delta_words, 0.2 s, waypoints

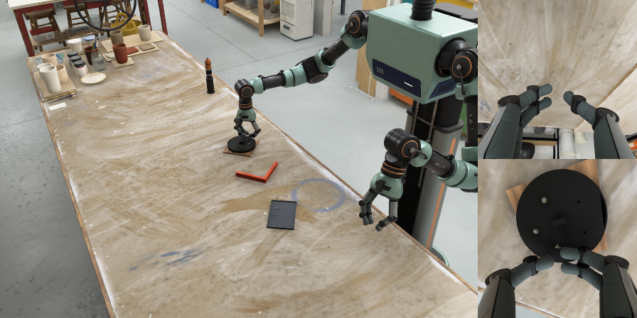R -21 1076 1735, 3 100 -2, -84 3 54, 8, tips 0 -13 130, 12 12 131, -12 12 131. L 324 882 935, -27 93 -25, 61 -4 -79, 17, tips 0 18 146, 12 -16 146, -12 -16 146. Base. Camera 1108, -3 57 82, 100 6 0

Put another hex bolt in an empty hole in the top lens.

R right 3 up 1 away 4 tipnear 1 cw 1 tipright 1 open 1t500501500i500499500m500500500 L open 1t500500500i500501500m500500500 B500500500
